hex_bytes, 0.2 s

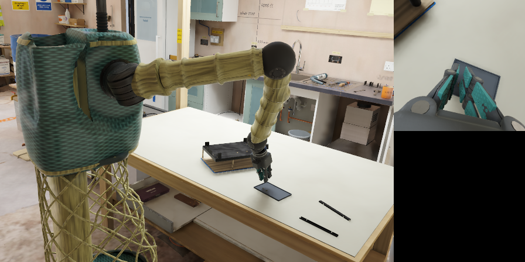R 352 737 1468, 31 90 31, 70 1 -72, 13. Base. Camera 800, 1 34 94, 100 -4 0

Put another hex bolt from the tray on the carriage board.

7C583284483E83673DE2F800800800
